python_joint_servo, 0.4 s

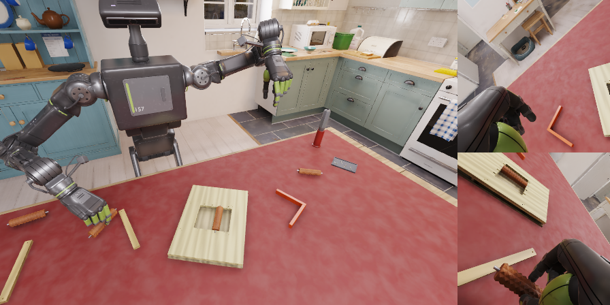R joints -1 55 -7 124 66 -64 -17, 376 -247 79, 3 3 -100, 68 73 4, 9, tips 16 30 124, 15 64 125, 7 45 63, -10 43 56, -22 42 51. L joints 12 102 22 118 101 -80 26, 375 365 403, 0 -1 -100, -99 12 0, 38, tips 15 -8 125, 15 -78 126, 6 -44 74, -10 -40 66, -21 -39 60. Torso joints 403. Base. Camera 944 -78 681, -72 37 -58, 43 90 3
right.servo_j([-0.021, 0.958, -0.125, 2.162, 1.158, -1.126, -0.292])
right.gripper.move(0.009)
right.move_thumb(0.016, 0.030, 0.124)
right.move_index(0.015, 0.064, 0.125)
right.move_middle(0.007, 0.045, 0.063)
right.move_ring(-0.010, 0.043, 0.056)
right.move_little(-0.022, 0.042, 0.051)
left.servo_j([0.201, 1.772, 0.390, 2.051, 1.769, -1.395, 0.455])
left.gripper.move(0.038)
left.move_thumb(0.015, -0.008, 0.125)
left.move_index(0.015, -0.078, 0.126)
left.move_middle(0.006, -0.044, 0.074)
left.move_ring(-0.010, -0.040, 0.066)
left.move_little(-0.021, -0.039, 0.060)
torso.move(0.403)
base.move(0.000, 0.000, 0.000)

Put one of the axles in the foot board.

right.servo_j([0.239, 0.732, -0.385, 2.167, 0.946, -1.234, -0.150])
right.gripper.move(0.000)
right.move_thumb(0.017, 0.042, 0.120)
right.move_index(0.017, 0.051, 0.121)
right.move_ring(-0.011, 0.043, 0.056)
left.servo_j([0.226, 1.353, 0.432, 1.967, 1.517, -1.620, 0.126])
left.gripper.move(0.007)
left.move_thumb(0.017, -0.034, 0.121)
left.move_index(0.018, -0.052, 0.120)
left.move_middle(0.006, -0.044, 0.072)
left.move_ring(-0.010, -0.040, 0.063)
left.move_little(-0.021, -0.039, 0.057)
torso.move(0.398)
